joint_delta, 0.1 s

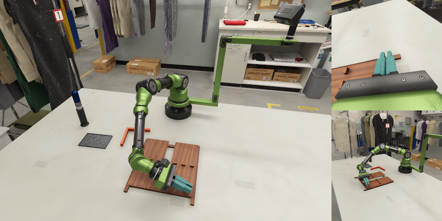R joints 20 69 27 67 25 77 36, 548 142 42, 4 91 -41, 100 -4 0, 6. Camera 987 174 691, -80 -21 -56, -24 97 -2

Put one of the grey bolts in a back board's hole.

R493515496472494510504494
